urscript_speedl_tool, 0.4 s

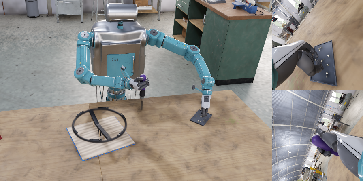R 123 712 1286, 91 -42 -2, -1 2 -100, 0, tips 65 96 78, 21 30 78, 5 27 64. L 488 1073 1484, 1 100 3, 6 -3 100, 4, tips 18 -33 106, 18 -61 108, 6 -43 74. Base. Camera 1093, 3 52 85, 100 -5 0

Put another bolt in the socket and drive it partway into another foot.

speedl(in_tool([0.000, 0.000, 0.000, 0.00, 0.00, 0.00]), a=5) # right
rq_move(255) # right
set_thumb([0.000, 0.000, 0.000]) # right
set_index([0.000, 0.000, 0.000]) # right
set_middle([0.000, 0.000, 0.000]) # right
speedl(in_tool([0.009, -0.002, 0.045, 0.00, 0.00, 0.00]), a=5) # left
rq_move(246) # left
set_thumb([0.000, 0.000, 0.000]) # left
set_index([0.000, 0.000, 0.000]) # left
set_middle([0.000, 0.000, 0.000]) # left
set_base([0.000, 0.000, 0.000])
